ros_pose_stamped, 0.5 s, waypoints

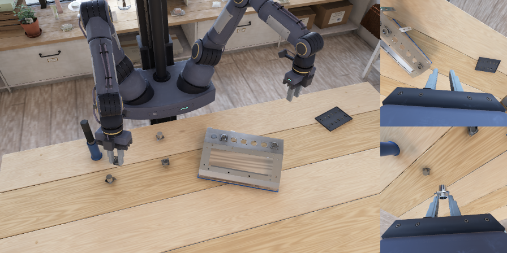R 514 -265 195, 22 -10 -97, 50 86 2, 24. L 450 420 273, 0 0 -100, -35 94 0, 28. Base. Camera 1206 -183 1092, -64 17 -75, 26 96 -1
right_pose: {position: {x: 0.5137, y: -0.2646, z: 0.1954}, orientation: {x: 0.260, y: 0.958, z: -0.022, w: 0.119}}
right_gripper: {position: 0.0237}
left_pose: {position: {x: 0.4505, y: 0.4197, z: 0.2727}, orientation: {x: -0.177, y: 0.984, z: 0.002, w: 0.001}}
left_gripper: {position: 0.0280}
base: {forward: 0.0000, left: 0.0000, turn_left: 0.000}

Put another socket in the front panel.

right_pose: {position: {x: 0.5459, y: -0.0720, z: 0.1944}, orientation: {x: 0.246, y: 0.936, z: -0.056, w: 0.245}}
right_gripper: {position: 0.0000}
left_pose: {position: {x: 0.4506, y: 0.4201, z: 0.2725}, orientation: {x: -0.177, y: 0.984, z: 0.001, w: 0.001}}
base: {forward: 0.0000, left: -0.0001, turn_left: 0.000}
